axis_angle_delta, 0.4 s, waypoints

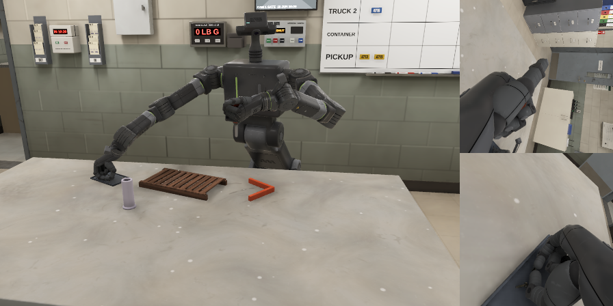R 643 -422 -1, 0 0 -100, 15 -99 0, 0, tips 17 36 106, 19 53 107, 7 44 74, -10 40 66, -22 39 60. L 700 144 393, 23 -93 29, -81 -2 59, 0, tips 68 -94 80, 22 -41 72, 5 -35 65, -11 -33 63, -28 -43 72. Base. Camera 1807 708 618, -86 -41 -31, -43 90 -1

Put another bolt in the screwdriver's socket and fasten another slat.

right position: 0.0 0.0 -0.1; rotation: 0.55 0.76 0.33 0.1; thumb: 0.1 0.3 -0.1; index: 0.0 -0.2 -0.1; middle: 0.0 0.0 -0.5; ring: 0.0 0.0 -0.5; little: 0.1 0.0 -0.3
left position: 0.0 0.0 0.0; rotation: -0.20 0.63 0.75 0.1; thumb: -0.3 -0.1 0.0; index: 0.1 -0.2 -0.4; middle: 0.0 -0.3 -0.4; ring: 0.0 -0.2 -0.4; little: 0.0 0.0 -0.2
base: 0.0 0.0 0.0
